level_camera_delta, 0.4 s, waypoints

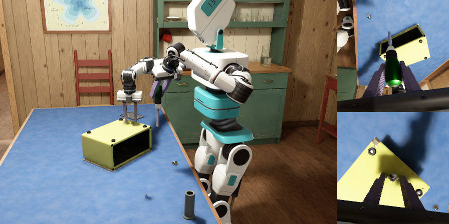R -198 658 1759, 0 100 9, 100 0 -4, 40. L -47 437 1517, -31 83 45, -83 -1 -56, 38. Base. Camera 829, 0 33 95, 100 -1 0

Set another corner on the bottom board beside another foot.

R500500500500500500490 L500499500500500500463 B500500500
